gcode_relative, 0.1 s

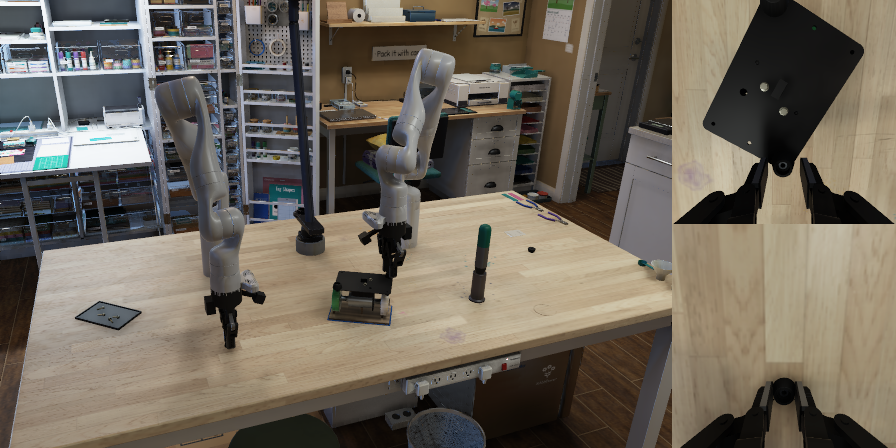R 481 -374 32, 0 0 -100, 100 1 0, 23. L 436 90 131, 0 0 -100, -100 -2 0, 34. Camera 1773 -578 891, -86 33 -39, 35 94 1

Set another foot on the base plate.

T1 G91 G1 X-4.4 Y13.8 Z13.3 A0.1 B0.1 C1.3 S0.7
T2 G91 G1 X-1.7 Y10.9 Z13.4 A1.4 B0.2 C2.0 S34.4
